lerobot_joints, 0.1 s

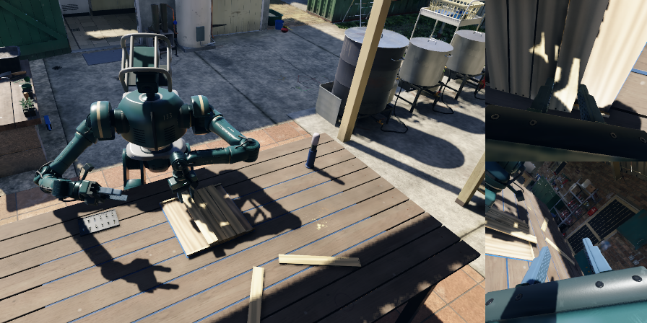R joints 40 46 -23 104 120 -48 -108, 515 -131 245, 34 94 0, 47 -17 87, 54. L joints 85 32 -85 116 88 -101 100, 366 105 53, -3 12 -99, 26 -96 -12, 39. Torso joints 249. Base. Camera 1466 13 1104, -76 23 -61, 24 97 6
{"right_j1.pos": 39.8, "right_j2.pos": 45.9, "right_j3.pos": -23.2, "right_j4.pos": 104.4, "right_j5.pos": 119.7, "right_j6.pos": -47.8, "right_j7.pos": -108.3, "right_grip.pos": 49, "left_j1.pos": 84.7, "left_j2.pos": 32.0, "left_j3.pos": -85.1, "left_j4.pos": 116.4, "left_j5.pos": 88.0, "left_j6.pos": -101.0, "left_j7.pos": 99.6, "left_grip.pos": 36, "t1.pos": 249.2, "forward.pos": 0.0, "left.pos": 0.0, "turn_left.pos": 0.0}

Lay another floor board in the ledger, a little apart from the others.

{"right_j1.pos": 39.8, "right_j2.pos": 45.9, "right_j3.pos": -23.2, "right_j4.pos": 104.4, "right_j5.pos": 119.7, "right_j6.pos": -47.8, "right_j7.pos": -108.3, "right_grip.pos": 49, "left_j1.pos": 84.2, "left_j2.pos": 31.9, "left_j3.pos": -85.5, "left_j4.pos": 117.0, "left_j5.pos": 87.5, "left_j6.pos": -100.9, "left_j7.pos": 100.2, "left_grip.pos": 25, "t1.pos": 249.2, "forward.pos": 0.0, "left.pos": 0.1, "turn_left.pos": 0.0}
